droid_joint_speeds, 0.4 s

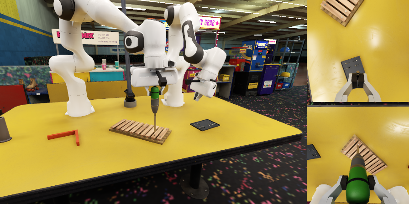R joints 20 19 20 109 -5 54 42, 541 28 239, -3 2 -100, 0 -100 -2, 36. L joints -20 -6 22 154 40 42 53, 450 304 165, -4 -39 -92, -99 11 0, 2. Camera 1154 -175 401, -91 29 -30, 30 95 1

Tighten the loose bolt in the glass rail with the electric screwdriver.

[0.02, -0.01, -0.01, 0.04, -0.05, -0.05, 0.04, 1.00, -0.05, 0.40, -0.20, -0.16, 1.00, 0.65, -0.80, 1.00]
